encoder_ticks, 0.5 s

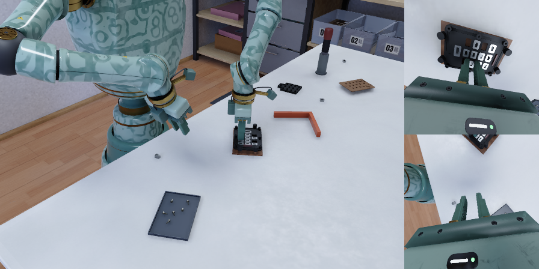R joints 81 57 -96 115 -109 65 -53, 412 -173 901, 0 42 -91, 100 0 0, 22. L joints 91 9 -125 83 -110 63 96, 455 49 789, 0 1 -100, 59 -81 0, 11. Torso joints 338. Base. Camera 1016 -773 1446, -55 62 -55, 75 66 0
2974,2701,960,3360,808,2790,1441,22,3084,2151,626,2993,800,2769,3142,11,338,0,0,2048

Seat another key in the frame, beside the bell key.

2974,2701,960,3360,808,2790,1441,22,3083,2150,626,2991,801,2769,3140,22,338,0,0,2048
